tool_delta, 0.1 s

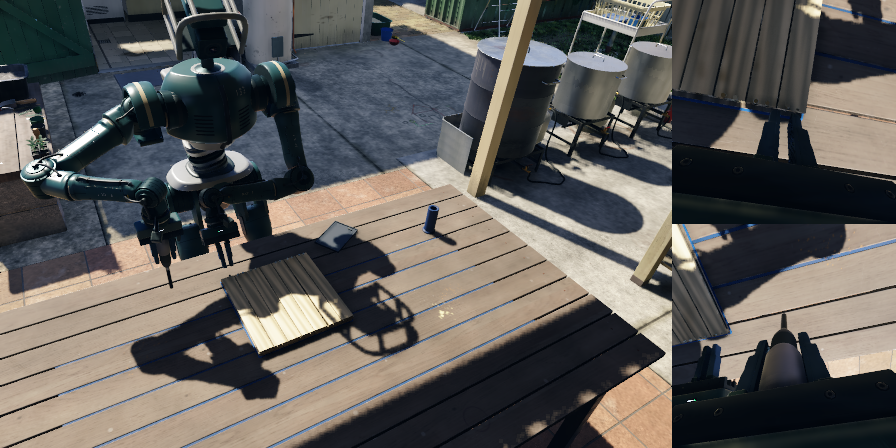R -412 909 997, 1 100 -1, -87 0 -49, 34. L -276 1045 1128, 26 85 -46, -88 2 -47, 11. Base. Camera 1104, 4 61 79, 100 -6 0

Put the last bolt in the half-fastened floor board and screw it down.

R495452501500500500490 L511478484502501518500 B500500500
